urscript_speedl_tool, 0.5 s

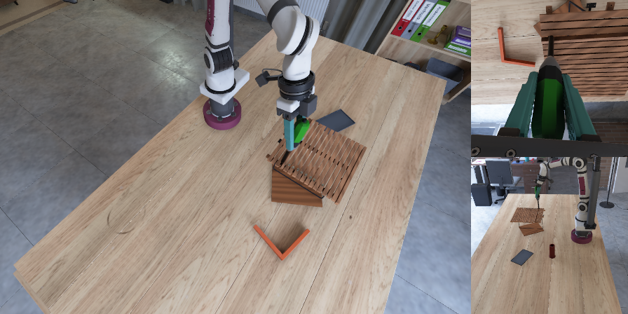R 152 430 296, 20 96 -21, 71 1 71, 31. Camera 725, 0 87 50, 100 0 0

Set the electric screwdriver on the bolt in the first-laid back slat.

speedl(in_tool([0.000, 0.000, 0.000, 0.00, 0.00, 0.00]), a=5)
rq_move(189)
